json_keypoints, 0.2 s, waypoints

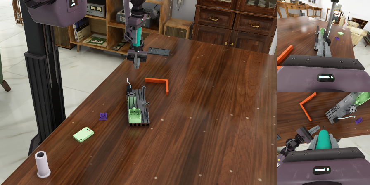R 427 73 294, 0 0 -100, -9 -100 0, 36. L 418 115 123, 34 -93 -16, -93 -36 9, 2. Base. Camera 901 -1229 873, -27 79 -54, 93 35 4
{"right": {"points": [426.4, 73.5, 414.4, 429.2, 101.3, 294.4, 424.4, 45.3, 294.5]}, "left": {"points": [376.9, 226.1, 141.6, 407.8, 111.1, 123.5, 428.2, 119.0, 121.6]}, "base": [0.0, 0.0, 0.000]}

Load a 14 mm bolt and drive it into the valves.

{"right": {"points": [425.9, 73.6, 416.0, 428.3, 96.3, 295.9, 424.4, 50.2, 296.0]}, "left": {"points": [380.1, 200.6, 142.3, 411.6, 85.2, 128.2, 430.4, 92.1, 128.2]}, "base": [-0.2, -0.2, 0.000]}
